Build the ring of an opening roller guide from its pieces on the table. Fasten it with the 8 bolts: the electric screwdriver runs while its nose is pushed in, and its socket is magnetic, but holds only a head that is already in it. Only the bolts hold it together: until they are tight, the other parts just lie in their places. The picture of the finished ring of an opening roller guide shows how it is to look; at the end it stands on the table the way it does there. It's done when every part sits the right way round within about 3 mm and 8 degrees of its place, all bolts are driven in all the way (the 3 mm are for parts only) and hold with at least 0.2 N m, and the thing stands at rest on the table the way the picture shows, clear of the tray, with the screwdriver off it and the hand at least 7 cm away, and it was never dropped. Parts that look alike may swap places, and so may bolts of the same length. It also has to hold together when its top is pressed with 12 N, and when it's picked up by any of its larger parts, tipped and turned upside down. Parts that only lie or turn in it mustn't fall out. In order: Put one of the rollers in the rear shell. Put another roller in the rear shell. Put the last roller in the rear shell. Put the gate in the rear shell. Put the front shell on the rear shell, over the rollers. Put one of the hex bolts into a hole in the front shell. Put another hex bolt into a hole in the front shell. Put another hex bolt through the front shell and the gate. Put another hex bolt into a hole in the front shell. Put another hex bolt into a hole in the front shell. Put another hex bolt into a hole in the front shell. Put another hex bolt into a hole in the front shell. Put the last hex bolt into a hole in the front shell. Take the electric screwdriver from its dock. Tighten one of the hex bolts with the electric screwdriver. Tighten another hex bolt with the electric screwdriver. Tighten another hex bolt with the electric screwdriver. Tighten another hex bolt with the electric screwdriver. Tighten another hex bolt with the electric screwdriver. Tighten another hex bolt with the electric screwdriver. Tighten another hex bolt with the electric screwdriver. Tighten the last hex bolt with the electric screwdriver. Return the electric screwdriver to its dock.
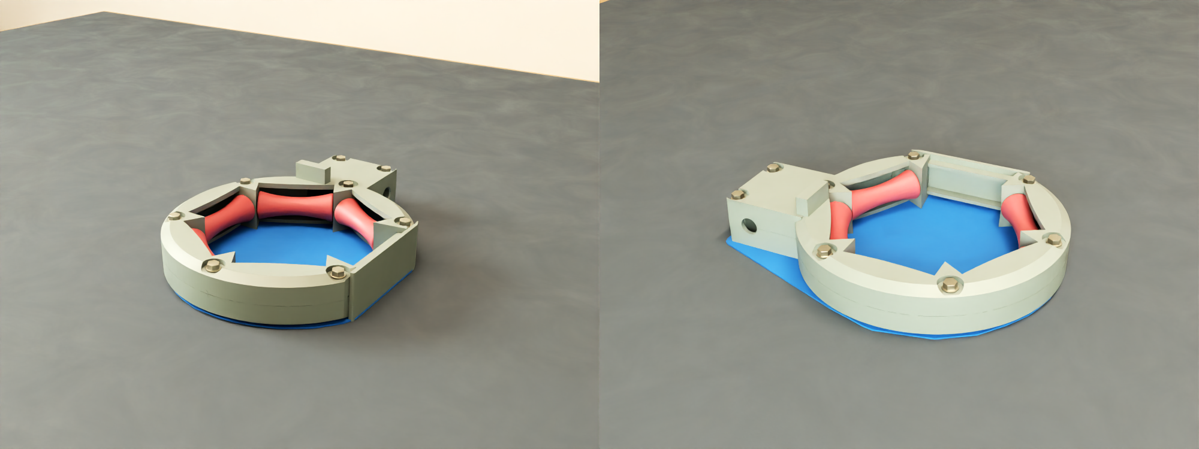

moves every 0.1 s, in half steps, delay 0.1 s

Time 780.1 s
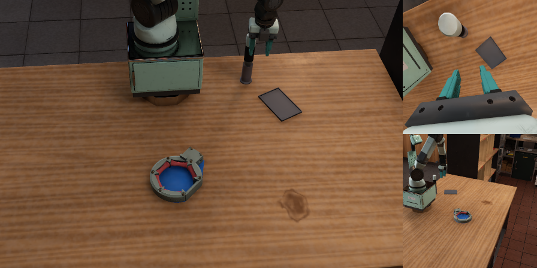C549 R563803609498600501600502498046e512684591

R476530398499516503500
R474530405501516502500
R472530406501516502500
R469530403501516502500
R467532403499516503500
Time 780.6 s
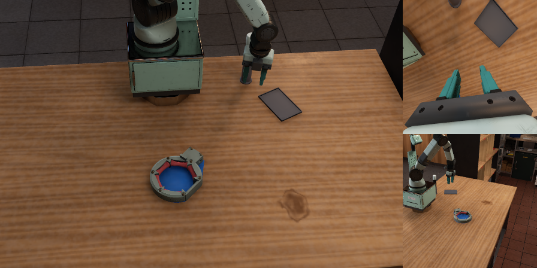C549 R557811582496600502599505484046e509688578

R465534404499516503500e481526447
R463532405501516502500
R463532409501516502500
R465532408499514503500
R463530411499514503500
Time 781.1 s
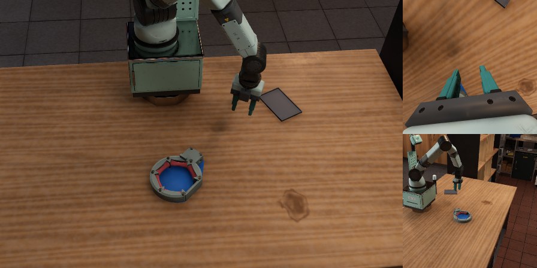C549 R547820556494600504595507469046e504695564

R460530408501516502500
R463530409501516502500
R461532412501516502500e473540454
R455534411499516503500
R449534413499516503500
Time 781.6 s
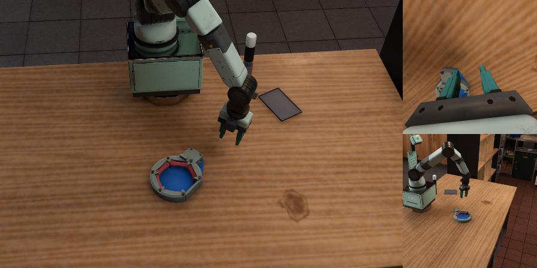C549 R537829532493600505589509456046e497705551

R443530419501516502500
R435528428501516502500e458536465
R426528438499514503500
R426528452499512503500
R437532466501510502500
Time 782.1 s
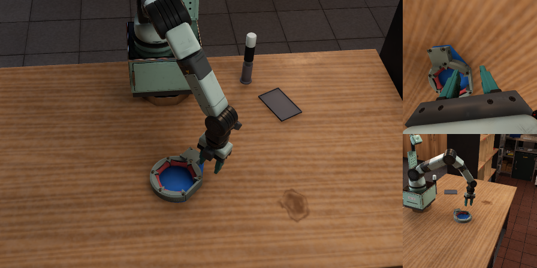C549 R520837511491599507582511443046e487715542

R456534480501508502500
R476528491
R491520497
hold
hold
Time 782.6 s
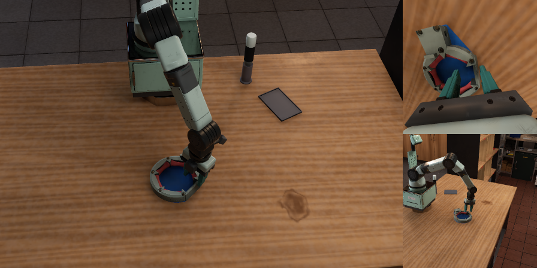C549 R509845506490599508578512439046e483721538

hold
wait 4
R500502500
hold
R500500500
hold
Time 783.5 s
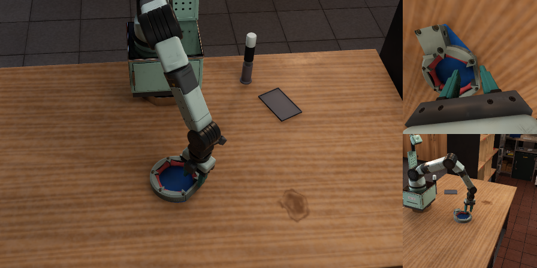C549 R509845506490599507578512439046e483721538

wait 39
R500504500
R499510498
R499516498
R500524500
R500528500
